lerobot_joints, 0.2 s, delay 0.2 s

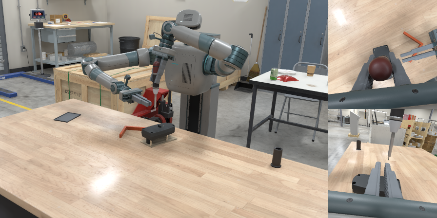R joints 80 44 -99 122 -109 -3 4, 533 58 184, 17 98 -12, 98 -17 -1, 9. L joints 109 36 -76 113 -83 97 -121, 571 128 329, 31 -11 -94, -34 -94 0, 33. Torso joints 591. Camera 1917 1129 730, -78 -54 -31, -58 81 3
{"right_j1.pos": 80.0, "right_j2.pos": 44.1, "right_j3.pos": -99.2, "right_j4.pos": 122.0, "right_j5.pos": -109.3, "right_j6.pos": -2.7, "right_j7.pos": 4.4, "right_grip.pos": 7, "left_j1.pos": 108.6, "left_j2.pos": 36.5, "left_j3.pos": -76.1, "left_j4.pos": 113.1, "left_j5.pos": -82.5, "left_j6.pos": 96.6, "left_j7.pos": -121.1, "left_grip.pos": 26, "t1.pos": 591.2}

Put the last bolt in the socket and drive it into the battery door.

{"right_j1.pos": 83.8, "right_j2.pos": 45.7, "right_j3.pos": -104.3, "right_j4.pos": 122.9, "right_j5.pos": -110.3, "right_j6.pos": -6.2, "right_j7.pos": 6.1, "right_grip.pos": 8, "left_j1.pos": 101.5, "left_j2.pos": 39.7, "left_j3.pos": -79.4, "left_j4.pos": 118.8, "left_j5.pos": -90.0, "left_j6.pos": 91.6, "left_j7.pos": -120.4, "left_grip.pos": 12, "t1.pos": 592.8}
